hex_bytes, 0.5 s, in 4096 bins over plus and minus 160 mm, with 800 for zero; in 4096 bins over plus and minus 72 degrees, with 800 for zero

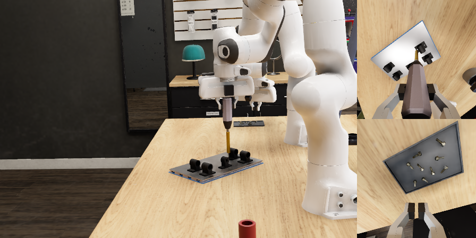R 353 527 2533, -2 100 -2, -86 0 50, 5. L 159 380 1900, 0 100 0, 99 0 12, 33. Camera 600, -1 22 98, 100 5 0

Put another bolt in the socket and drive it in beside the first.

7E47E19BD8027F5801E738007FF800800800800B75
